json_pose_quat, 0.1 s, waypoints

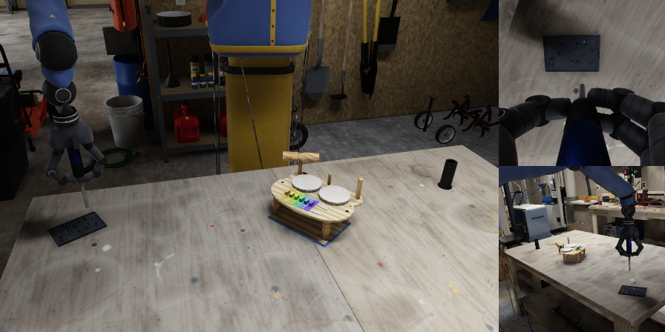R 804 -491 198, -4 -4 -100, -63 78 0, 15, tips 0 -22 158, 15 15 159, -15 17 160. Base. Camera 1749 16 793, -87 -3 -50, -4 100 0
{"arm": {"position": [0.804, -0.491, 0.198], "rotation": [0.026, 0.334, -0.942, 0.010], "gripper": 0.015, "thumb": [0.000, -0.022, 0.158], "index": [0.015, 0.015, 0.159], "middle": [-0.015, 0.017, 0.160]}, "base": [0.000, 0.000, 0.000]}

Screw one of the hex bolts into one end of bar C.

{"arm": {"position": [0.805, -0.524, 0.185], "rotation": [0.026, 0.354, -0.935, 0.010], "gripper": 0.001, "thumb": [0.000, -0.005, 0.149], "index": [0.015, 0.001, 0.152], "middle": [-0.015, 0.003, 0.153]}, "base": [0.000, -0.001, -0.001]}
